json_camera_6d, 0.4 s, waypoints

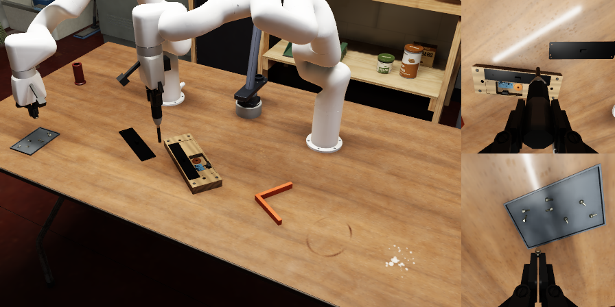R -695 -150 1836, -4 79 62, -74 39 -55, 2. L -234 -177 1605, 0 80 59, -51 -51 69, 30. Camera 1049, 0 -81 -58
{"right": {"position": [-0.695, -0.150, 1.836], "rotation": [0.672, 0.475, -0.569, -0.740, 0.393, -0.546], "gripper": 0.002}, "left": {"position": [-0.234, -0.177, 1.605], "rotation": [-0.858, 0.309, -0.411, -0.514, -0.509, 0.691], "gripper": 0.030}}

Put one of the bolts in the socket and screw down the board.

{"right": {"position": [-0.695, -0.150, 1.836], "rotation": [0.671, 0.476, -0.568, -0.740, 0.393, -0.545], "gripper": 0.000}, "left": {"position": [-0.235, -0.208, 1.581], "rotation": [-0.857, 0.304, -0.416, -0.515, -0.508, 0.691], "gripper": 0.000}}
